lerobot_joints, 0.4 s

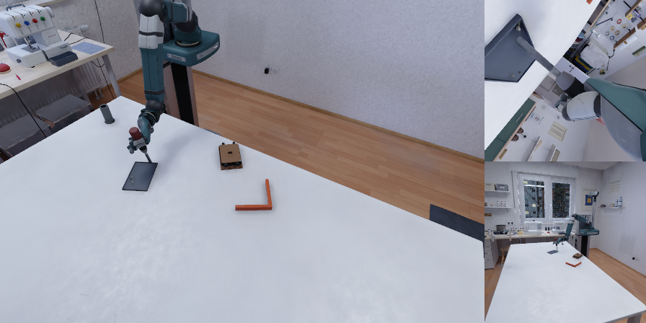R joints 72 62 99 -68 -83, 245 -679 138, -33 -94 -11, 94 -33 7, 0, tips 35 65 102, 20 40 65, 5 40 64. Torso joints 641. Base. Camera 942 -1101 780, -31 63 -71, 89 46 2
{"j1.pos": 72.2, "j2.pos": 61.8, "j3.pos": 98.5, "j4.pos": -67.6, "j5.pos": -83.0, "grip.pos": 0, "thumb_x.pos": 34.7, "thumb_y.pos": 64.8, "thumb_z.pos": 102.4, "index_x.pos": 20.2, "index_y.pos": 39.8, "index_z.pos": 64.6, "middle_x.pos": 5.2, "middle_y.pos": 40.2, "middle_z.pos": 63.6, "t1.pos": 640.7, "forward.pos": 0.0, "left.pos": 0.0, "turn_left.pos": 0.0}

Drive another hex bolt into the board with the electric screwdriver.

{"j1.pos": 74.4, "j2.pos": 60.1, "j3.pos": 93.4, "j4.pos": -48.7, "j5.pos": -72.5, "grip.pos": 0, "thumb_x.pos": 34.2, "thumb_y.pos": 65.6, "thumb_z.pos": 102.0, "index_x.pos": 21.5, "index_y.pos": 48.7, "index_z.pos": 58.3, "middle_x.pos": 5.5, "middle_y.pos": 46.1, "middle_z.pos": 60.4, "t1.pos": 640.9, "forward.pos": 0.2, "left.pos": 0.0, "turn_left.pos": 0.0}
